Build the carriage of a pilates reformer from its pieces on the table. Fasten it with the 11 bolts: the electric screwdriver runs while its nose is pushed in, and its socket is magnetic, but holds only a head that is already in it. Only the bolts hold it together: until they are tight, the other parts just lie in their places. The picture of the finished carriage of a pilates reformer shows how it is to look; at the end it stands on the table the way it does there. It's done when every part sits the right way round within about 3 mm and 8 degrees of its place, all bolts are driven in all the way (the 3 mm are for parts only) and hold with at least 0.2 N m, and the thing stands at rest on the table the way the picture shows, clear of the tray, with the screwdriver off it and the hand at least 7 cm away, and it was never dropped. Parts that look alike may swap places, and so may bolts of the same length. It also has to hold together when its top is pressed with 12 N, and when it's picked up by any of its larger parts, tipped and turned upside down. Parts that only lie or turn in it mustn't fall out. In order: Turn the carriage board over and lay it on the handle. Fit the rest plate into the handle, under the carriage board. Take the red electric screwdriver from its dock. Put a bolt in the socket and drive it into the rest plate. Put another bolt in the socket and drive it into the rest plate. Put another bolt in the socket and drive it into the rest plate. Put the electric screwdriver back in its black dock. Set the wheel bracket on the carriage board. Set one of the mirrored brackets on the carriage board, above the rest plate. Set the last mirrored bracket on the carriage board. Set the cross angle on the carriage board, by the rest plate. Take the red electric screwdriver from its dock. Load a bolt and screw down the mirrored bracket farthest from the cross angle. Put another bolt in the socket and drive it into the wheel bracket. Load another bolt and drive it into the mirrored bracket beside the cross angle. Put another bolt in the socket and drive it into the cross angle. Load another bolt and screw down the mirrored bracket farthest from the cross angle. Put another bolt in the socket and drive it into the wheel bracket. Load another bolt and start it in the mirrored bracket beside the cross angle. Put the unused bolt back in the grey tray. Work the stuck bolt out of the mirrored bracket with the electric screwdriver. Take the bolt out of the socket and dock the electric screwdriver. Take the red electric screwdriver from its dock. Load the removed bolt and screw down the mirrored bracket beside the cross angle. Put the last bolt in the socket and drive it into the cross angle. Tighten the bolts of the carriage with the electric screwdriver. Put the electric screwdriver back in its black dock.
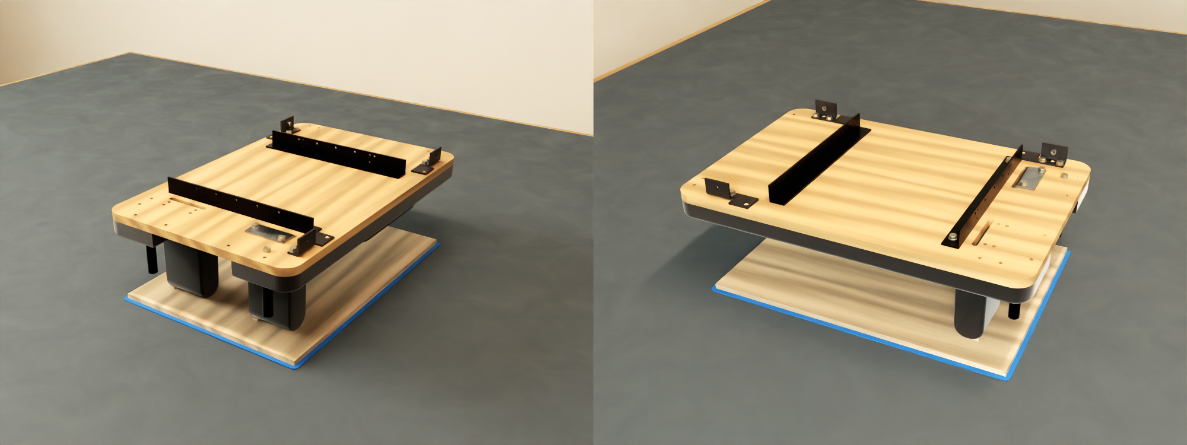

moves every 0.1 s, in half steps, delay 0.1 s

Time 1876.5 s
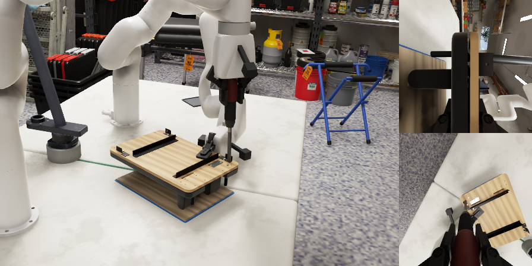C524 R522584495505600497406503467034e420516459 L508632500461501408499400499024e490538587

hold
hold
hold
hold
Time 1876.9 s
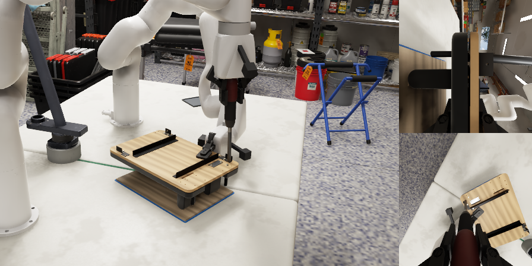C524 R522584495504600498406503467033e420516459 L508632500461501408500400499024e490538587

hold
hold
R497500501
hold
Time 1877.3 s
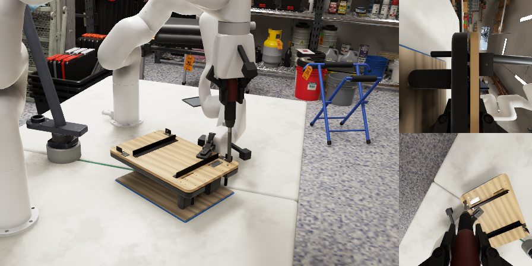C524 R522584495504600498406503467033e420516459 L508632500461501408499400499024e490538587

hold
hold
hold
hold
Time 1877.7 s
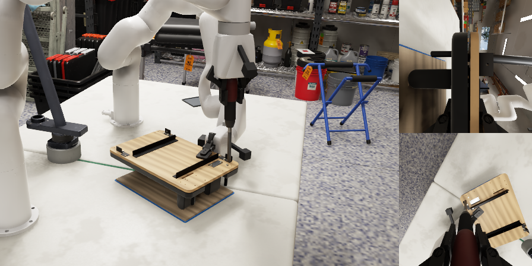C524 R522584495505600497406503467033e420516459 L508632500461501408499400499024e490538587

hold
hold
hold
hold
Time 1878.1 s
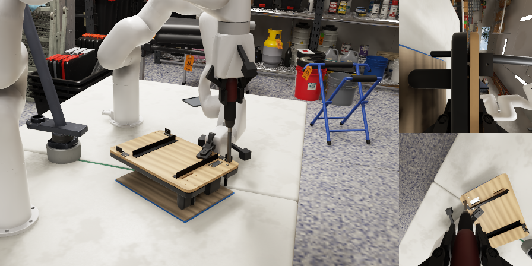C524 R522584495505600497406504467033e420516459 L508632500461502408499400499024e490538587

R499502502
hold
hold
hold
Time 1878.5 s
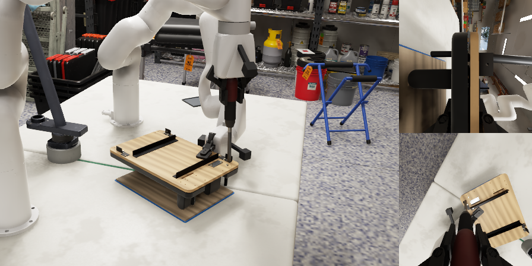C524 R522584495504600497406503467033e420516459 L508632500461501408499400499024e490538587

hold
hold
R499504502
hold
